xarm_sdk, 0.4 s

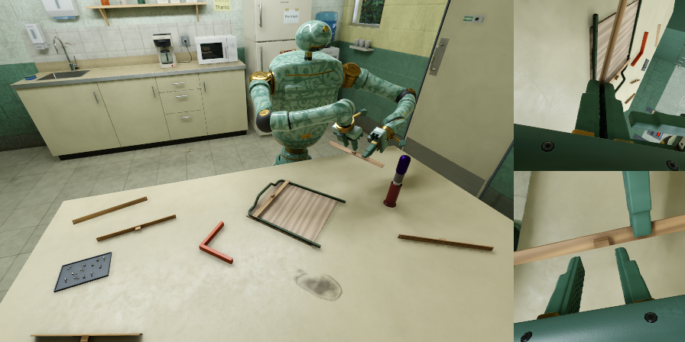R 481 55 182, -20 46 -87, 93 38 -1, 34. L 516 113 140, 32 -80 -50, 18 -47 86, 3. Base. Camera 1305 -548 692, -81 18 -55, 24 97 -3
right.set_servo_cartesian([481.5, 55.4, 181.7, -179.4, -30.1, 111.8])
right.set_gripper_position(262)
left.set_servo_cartesian([515.7, 113.1, 140.0, 120.3, -0.3, 21.8])
left.set_gripper_position(25)
base.move(0.0, 0.0, 0.0)

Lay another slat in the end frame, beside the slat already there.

right.set_servo_cartesian([480.7, 57.9, 179.0, -179.6, -30.1, 111.7])
left.set_servo_cartesian([516.1, 113.2, 139.6, 120.3, -0.3, 21.8])
left.set_gripper_position(31)
base.move(-0.1, 0.2, 0.0)
